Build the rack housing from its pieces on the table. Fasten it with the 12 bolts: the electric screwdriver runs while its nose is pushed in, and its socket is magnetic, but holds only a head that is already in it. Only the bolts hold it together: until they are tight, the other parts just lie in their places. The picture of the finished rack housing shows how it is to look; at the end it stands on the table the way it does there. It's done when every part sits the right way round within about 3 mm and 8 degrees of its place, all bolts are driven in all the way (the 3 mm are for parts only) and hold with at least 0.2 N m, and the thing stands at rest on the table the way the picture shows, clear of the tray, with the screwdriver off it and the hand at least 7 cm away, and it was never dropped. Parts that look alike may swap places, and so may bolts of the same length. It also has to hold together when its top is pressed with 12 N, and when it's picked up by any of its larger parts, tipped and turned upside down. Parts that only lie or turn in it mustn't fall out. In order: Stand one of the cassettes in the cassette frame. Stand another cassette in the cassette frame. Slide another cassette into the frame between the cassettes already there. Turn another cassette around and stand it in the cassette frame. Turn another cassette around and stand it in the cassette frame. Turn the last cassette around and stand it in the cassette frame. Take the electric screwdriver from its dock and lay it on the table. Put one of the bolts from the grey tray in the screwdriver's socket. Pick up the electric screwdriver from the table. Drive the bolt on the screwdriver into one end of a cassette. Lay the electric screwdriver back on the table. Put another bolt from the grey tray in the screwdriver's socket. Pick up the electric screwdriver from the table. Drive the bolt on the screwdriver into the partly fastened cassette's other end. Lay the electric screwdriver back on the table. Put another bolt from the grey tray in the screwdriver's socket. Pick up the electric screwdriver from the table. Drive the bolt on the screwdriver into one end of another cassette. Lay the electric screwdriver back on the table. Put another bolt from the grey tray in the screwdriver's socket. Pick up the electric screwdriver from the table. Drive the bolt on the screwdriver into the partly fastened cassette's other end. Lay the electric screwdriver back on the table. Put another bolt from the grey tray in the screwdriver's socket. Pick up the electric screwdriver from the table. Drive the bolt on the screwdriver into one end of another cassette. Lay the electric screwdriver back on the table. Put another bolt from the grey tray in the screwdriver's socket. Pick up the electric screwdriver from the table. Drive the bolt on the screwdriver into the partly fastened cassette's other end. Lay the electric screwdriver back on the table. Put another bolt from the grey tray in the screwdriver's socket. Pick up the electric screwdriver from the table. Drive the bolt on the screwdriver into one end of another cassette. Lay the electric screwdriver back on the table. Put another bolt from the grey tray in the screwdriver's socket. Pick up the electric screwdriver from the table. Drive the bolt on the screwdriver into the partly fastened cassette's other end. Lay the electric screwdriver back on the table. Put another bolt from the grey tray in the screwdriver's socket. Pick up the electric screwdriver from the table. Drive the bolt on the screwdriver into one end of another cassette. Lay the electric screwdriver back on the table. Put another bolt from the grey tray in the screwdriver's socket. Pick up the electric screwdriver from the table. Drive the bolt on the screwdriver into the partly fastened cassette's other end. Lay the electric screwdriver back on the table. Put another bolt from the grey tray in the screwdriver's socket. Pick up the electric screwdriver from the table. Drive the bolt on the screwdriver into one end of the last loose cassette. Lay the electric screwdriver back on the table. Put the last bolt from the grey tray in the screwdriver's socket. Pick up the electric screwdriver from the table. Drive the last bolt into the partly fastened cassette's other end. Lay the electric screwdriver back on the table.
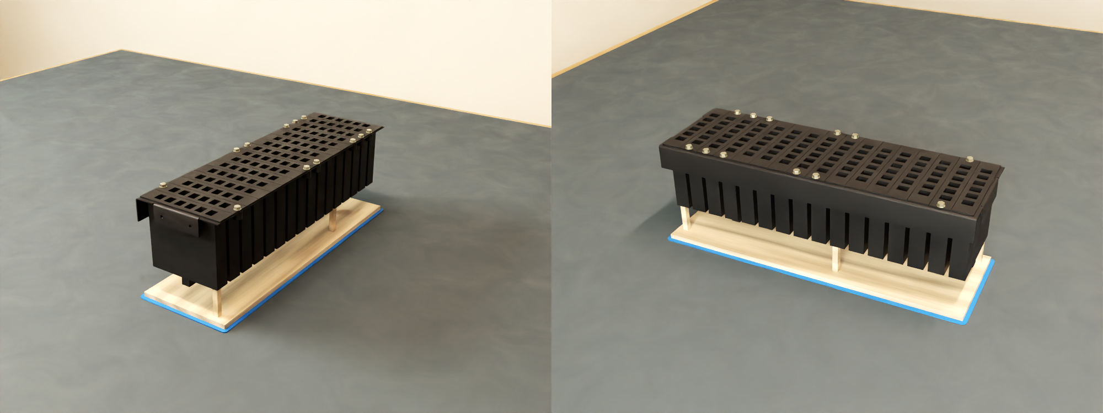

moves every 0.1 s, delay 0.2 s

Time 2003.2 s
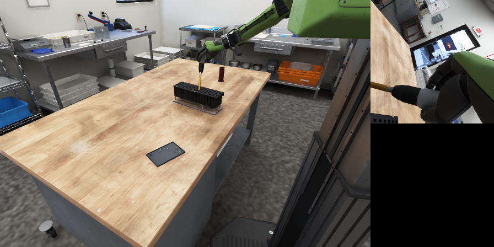C533 R522579536444577532420461454028t515524624i523567625m506566625r490543555e602510487

R478493483501497500500 B500500539
R474492478501497500500 B500500551
R477492477501497501500 B500500560
R482492479501497501500 B500500567
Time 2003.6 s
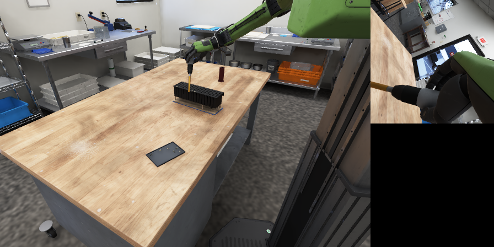C533 R502577524441576526426461444028t515524624i523567625m506566625r490543555e594509488

R487493482501497501500 B500500573
R492494485 B500500576
R495496489 B500500576
B500500573
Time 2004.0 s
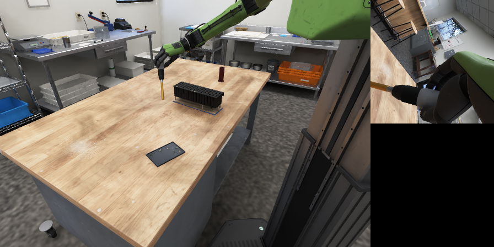C533 R465575494435575512443462428028t515524624i523567625m506566625r490543555e569507487

R501499501 B500500568
R503501507 B500500560
R505503513499501500500 B500500551
R506504519499502499500 B500500540
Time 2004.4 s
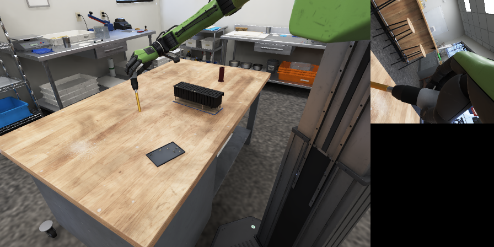C533 R441574463434575497460462417028t515524624i523567625m506566625r490543555e543507480

R506505524500503499500 B500500527
R507506529500503499500 B500500514
R509507531499503499500
R509505528499503499500
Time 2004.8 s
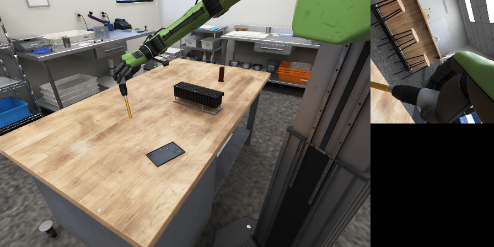C533 R433577455435576492465462414028t515524624i523567625m506566625r490543555e529508473

R507503520
R504501510500501500500
R501501503
hold
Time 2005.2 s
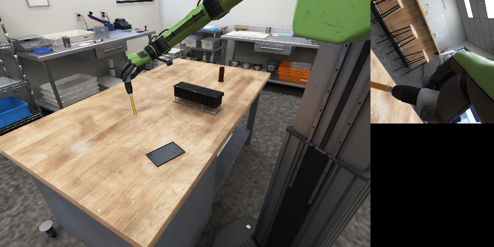C533 R436579466436576493462461416028t515524624i523567625m506566625r490543555e530510472

hold
hold
hold
hold
